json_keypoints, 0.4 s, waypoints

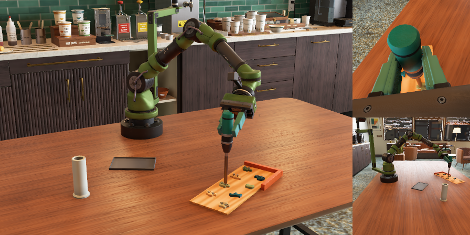R 428 -391 184, -15 -84 -52, -99 17 0, 33. Camera 664 -1599 605, -29 91 -30, 95 31 0
{"arm": {"points": [445.5, -290.4, 246.6, 453.9, -395.6, 183.8, 402.2, -386.8, 183.9]}}

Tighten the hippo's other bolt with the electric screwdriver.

{"arm": {"points": [446.2, -286.6, 243.0, 439.1, -389.4, 180.7, 419.4, -386.1, 180.6]}}
